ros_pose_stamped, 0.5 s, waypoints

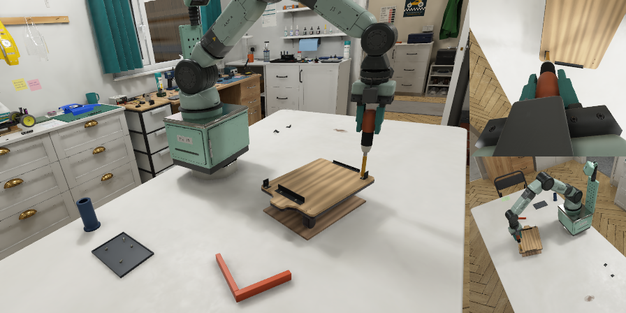R 556 30 243, 0 0 -100, -100 -4 0, 34. Camera 717 -763 517, -57 71 -41, 80 59 -8
pose: {position: {x: 0.5563, y: 0.0298, z: 0.2426}, orientation: {x: 0.721, y: -0.693, z: -0.002, w: 0.000}}
gripper: {position: 0.0343}

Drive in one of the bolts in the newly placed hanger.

pose: {position: {x: 0.5565, y: 0.0302, z: 0.2406}, orientation: {x: 0.721, y: -0.693, z: -0.002, w: 0.000}}
gripper: {position: 0.0244}
